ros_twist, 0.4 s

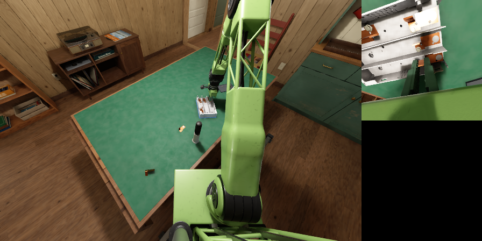R 776 -49 33, 0 1 -100, 100 6 0, 13. Base. Head 0 54. Camera 13 195 799, 59 0 -81, 0 -100 0

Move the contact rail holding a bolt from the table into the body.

twist: {linear: {x: 0.000, y: 0.000, z: -0.022}, angular: {x: 0.00, y: 0.00, z: 0.00}}
gripper: {position: 0.000}
cmd_vel: {linear: {x: 0.000, y: 0.000}, angular: {z: 0.000}}
head: {pan: 0.00, tilt: 0.00}
